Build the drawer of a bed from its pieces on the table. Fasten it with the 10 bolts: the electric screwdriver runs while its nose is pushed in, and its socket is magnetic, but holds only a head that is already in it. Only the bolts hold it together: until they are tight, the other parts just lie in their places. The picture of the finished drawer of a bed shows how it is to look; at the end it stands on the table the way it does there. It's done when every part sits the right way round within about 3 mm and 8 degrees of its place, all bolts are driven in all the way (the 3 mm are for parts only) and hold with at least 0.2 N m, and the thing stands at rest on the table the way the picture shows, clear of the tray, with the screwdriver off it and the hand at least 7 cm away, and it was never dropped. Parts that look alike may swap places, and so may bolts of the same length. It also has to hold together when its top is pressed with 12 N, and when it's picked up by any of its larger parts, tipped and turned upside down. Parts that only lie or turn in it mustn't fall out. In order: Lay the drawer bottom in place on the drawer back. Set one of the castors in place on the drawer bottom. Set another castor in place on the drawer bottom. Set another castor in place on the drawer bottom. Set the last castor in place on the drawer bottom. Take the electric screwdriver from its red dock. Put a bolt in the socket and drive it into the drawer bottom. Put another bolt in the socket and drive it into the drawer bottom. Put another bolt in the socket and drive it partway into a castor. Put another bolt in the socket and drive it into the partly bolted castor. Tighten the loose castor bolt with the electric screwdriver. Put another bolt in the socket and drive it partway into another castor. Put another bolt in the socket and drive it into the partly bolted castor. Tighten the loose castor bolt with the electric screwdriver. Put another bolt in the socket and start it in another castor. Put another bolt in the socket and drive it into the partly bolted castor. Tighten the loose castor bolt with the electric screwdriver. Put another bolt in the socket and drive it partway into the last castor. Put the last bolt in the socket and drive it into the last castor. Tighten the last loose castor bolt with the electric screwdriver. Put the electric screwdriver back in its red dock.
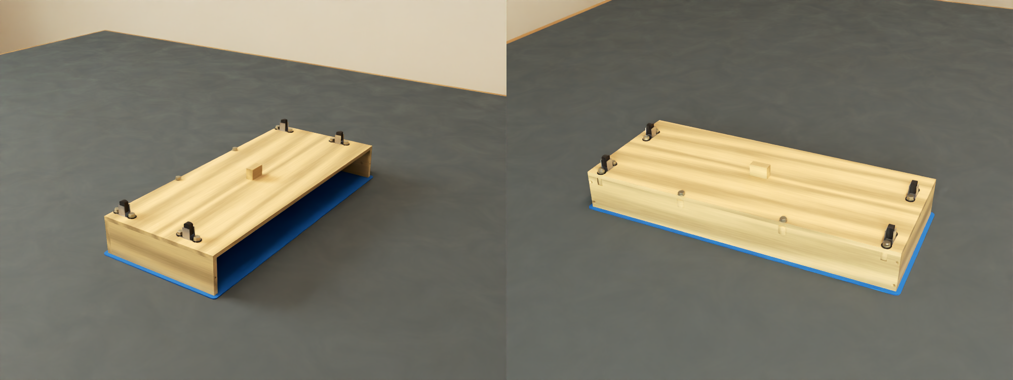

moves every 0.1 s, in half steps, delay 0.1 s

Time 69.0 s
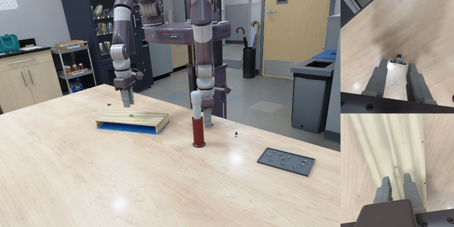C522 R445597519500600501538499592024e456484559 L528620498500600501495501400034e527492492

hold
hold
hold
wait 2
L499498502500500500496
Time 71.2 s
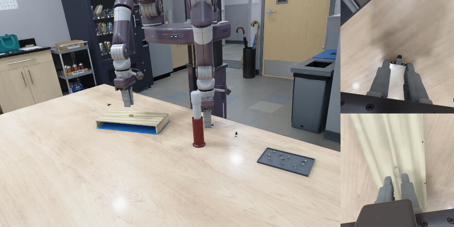C522 R445597519500600501538499592017e456484559 L528620498500600500495500400026e527494492

R491492518499478493500 L499474502
R488488530495466487500 L496462503
R487486538492456481500 L492452503
R485484541485452475500 L487444505501500498500
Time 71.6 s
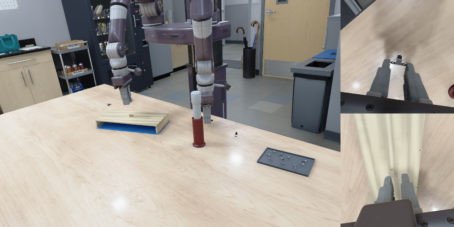C522 R443595523507600499519499598017e452481561 L527614497500600500495500400026e527488493

R484484543479452470500 L475442510505492498500
R483482541470454466500 L461444517511482496500
R485482531467462471500 L457458520512476493500
R490486522472476480500 L464478520512476493500
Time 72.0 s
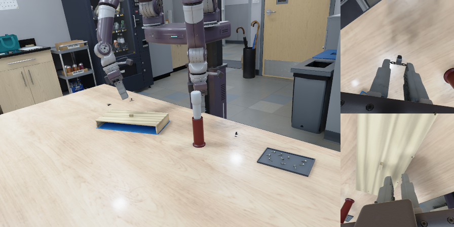C522 R439592532531594487486518597017e441478570 L521602500502600504504504400026e521476497

R494490517477484487500 L467490518512476493500
R495488515478486490500 L466492515511476492500
R496490518478486490500 L466492515510476494500
R494492517480488491500 L470494517508478493500
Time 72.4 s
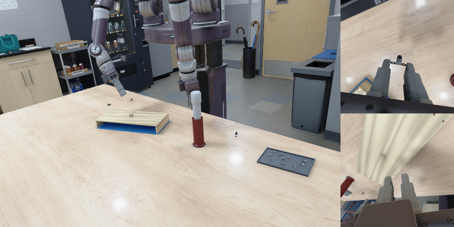C522 R438589535543587475477537590017e434479577 L513600504507599513523512403026e510473494

R494492517481492493500 L474496517506480492500
R495492515482492496500 L478496514506480492500
R495492515482492496500 L477496511506480492500
R495492515480492495500 L477496511503480493500
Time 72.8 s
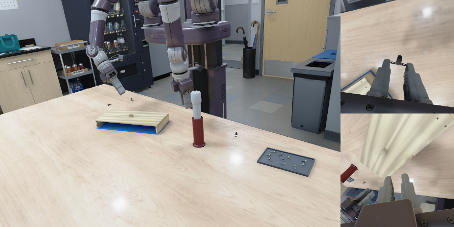C522 R436588538548581466472551581017e431480582 L507599507510598520539514409026e502473495

R491488520469488501500 L463494518506468492500
R484484525455482505500 L446490525511452490500
R488482521455482510500 L435486529515442492500
R498486513465486512500 L431486529516436494500
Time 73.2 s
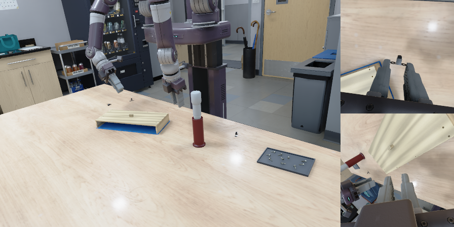C522 R433585542551570451464570562017e427482590 L498598511511595528564515425026e496473499

R510490498480492510500 L432488527519434498500
R518494484490496506500 L434490528522434501500
R520496481 L438490528523436502500
R515496487 L441490527523440502500
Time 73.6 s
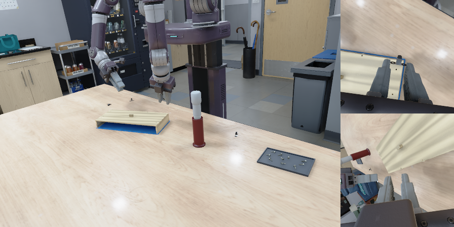C522 R435584541550566444456575550017e428482592 L483595518496590543592520466026e492475501

R509498495 L442488525523442502500
L440488525524442500500
L435488525528442498500
R502498501 L432488523530440497500
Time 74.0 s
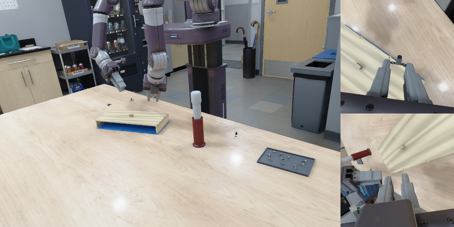C522 R437583539550566444456575550017e429482591 L470593523476582553597521512026e491477501

L425486522531440495500
L425486522530442492500
L431488525524452491500
L442490528517464492500
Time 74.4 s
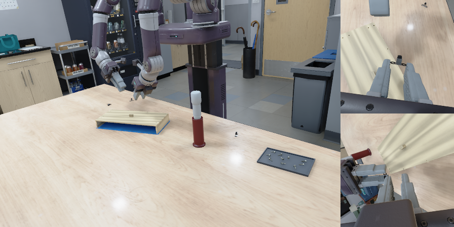C522 R437583539550566444456575550017e429482591 L454591528458572556583507555026e487481503

L454492531511478496500
L466496530505488498500
L478498523
L488500516
